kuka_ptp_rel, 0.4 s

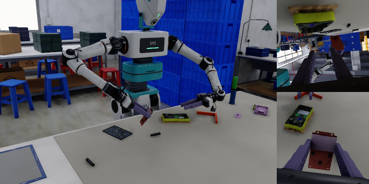R joints 37 81 -70 111 -45 29 -83, 409 -224 870, 32 75 -58, 91 -40 -1, 61. L joints 58 37 -92 63 -19 73 -118, 421 61 862, -30 -93 -21, 95 -31 -1, 40. Torso joints 389. Base. Camera 1413 -984 1401, -78 54 -31, 56 83 3

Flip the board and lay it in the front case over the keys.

R: PTP_REL {A1 -4.19, A2 -17.75, A3 5.75, A4 -11.97, A5 13.61, A6 10.88, A7 -19.00}
R: GRIP(57.8)
L: PTP_REL {A1 -11.13, A2 3.91, A3 6.64, A4 5.31, A5 12.97, A6 -8.65, A7 -9.51}
SET_torso({t1 2.6})
